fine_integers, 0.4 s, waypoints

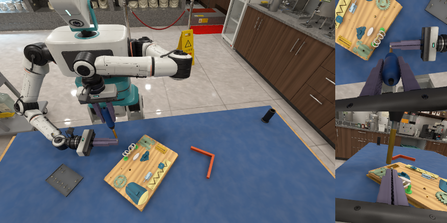R 360 51 87, 7 99 -8, 100 -7 0, 2. L 352 58 263, 0 0 -100, 2 -100 0, 33. Base. Camera 801 238 768, -67 12 -73, 15 99 2
35977,5078,8748,-13213,-12372,-12180,173,35168,5845,26292,-31384,-333,12,3258,0,0,0

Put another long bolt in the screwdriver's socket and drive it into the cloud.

35990,5070,8729,-13211,-12374,-12184,0,35602,5956,26218,-31390,-323,7,2259,-3,-2,-4
